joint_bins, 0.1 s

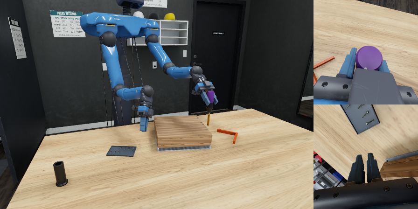R joints 3 11 94 -26 -83 -25, 571 -341 879, 32 -46 -83, -25 80 -54, 12. L joints -19 49 49 6 -49 -9, 821 -56 1027, 70 -32 -64, -43 -90 -1, 41. Torso joints 704. Base. Camera 1286 -963 1317, -67 68 -30, 72 70 -1

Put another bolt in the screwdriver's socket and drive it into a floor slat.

133 128 127 134 126 142 32 128 128 128 128 128 128 84 128 128 128 128
